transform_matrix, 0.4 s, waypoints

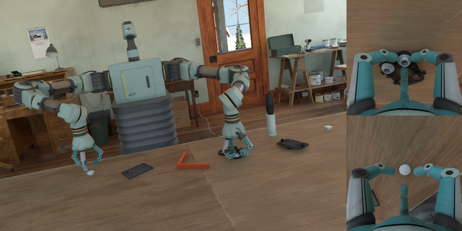R 420 -272 797, 0 0 -100, -100 1 0, 44, tips 0 -30 133, 26 15 133, -26 15 132. L 537 344 766, 0 0 -100, 48 -88 0, 31, tips 0 24 132, 21 -12 133, -21 -12 133. Base. Camera 1582 12 1247, -97 9 -24, 13 98 -15
right matrix: -0.005 -1.000 -0.004 0.420 -1.000 0.005 0.001 -0.272 -0.001 0.004 -1.000 0.797; gripper: 0.044; thumb: 0.000 -0.030 0.133; index: 0.026 0.015 0.133; middle: -0.026 0.015 0.132
left matrix: 0.875 0.484 -0.003 0.537 0.484 -0.875 0.000 0.344 -0.003 -0.001 -1.000 0.766; gripper: 0.031; thumb: 0.000 0.024 0.132; index: 0.021 -0.012 0.133; middle: -0.021 -0.012 0.133
base: 0.000 0.000 0.000

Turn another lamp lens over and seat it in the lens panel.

right matrix: -0.006 -1.000 -0.004 0.418 -1.000 0.006 0.001 -0.272 -0.001 0.004 -1.000 0.787; index: 0.026 0.014 0.133
left matrix: 0.875 0.484 -0.005 0.537 0.484 -0.875 -0.019 0.344 -0.014 0.015 -1.000 0.781; gripper: 0.030; thumb: 0.000 0.022 0.132; index: 0.019 -0.011 0.133; middle: -0.019 -0.011 0.132
